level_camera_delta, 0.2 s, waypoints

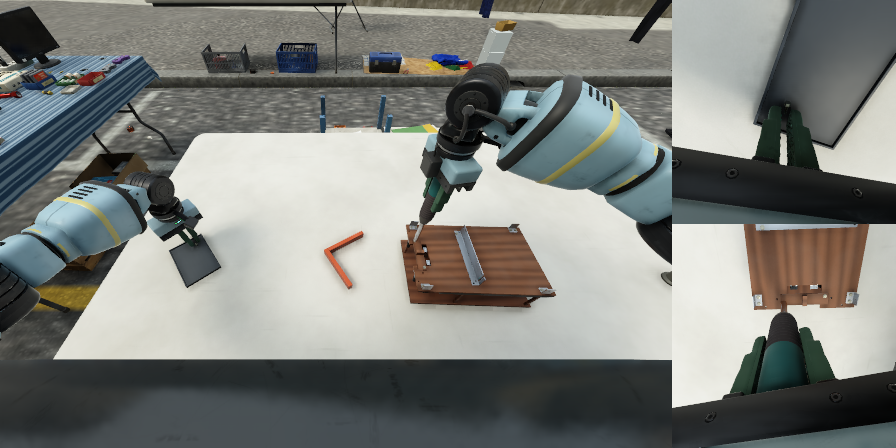R 204 364 354, 2 100 0, 17 0 -99, 33. L -424 589 404, 0 100 0, -67 0 -75, 8. Base. Camera 606, 0 78 62, 100 0 0

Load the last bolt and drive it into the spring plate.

R500499500500500500467 L500502500500500500501
